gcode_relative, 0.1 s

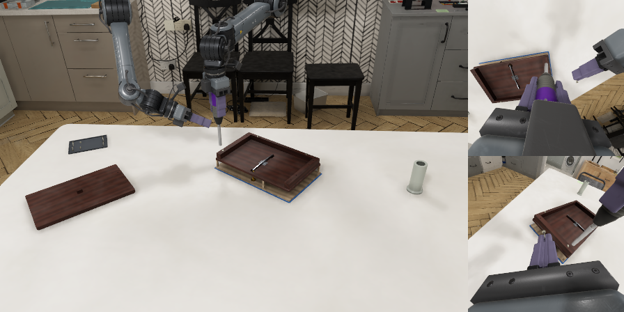R 185 -32 132, 19 87 -45, 91 2 42, 2. L 277 -2 222, -1 0 -100, -95 -30 1, 35. Base. Camera 1465 -169 812, -83 15 -54, 20 98 -5

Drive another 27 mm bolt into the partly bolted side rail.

T1 G91 G1 X0.0 Y0.0 Z0.0 A0.0 B0.0 C0.0 S0.0
T2 G91 G1 X0.0 Y0.0 Z0.0 A0.0 B0.0 C0.0 S25.0
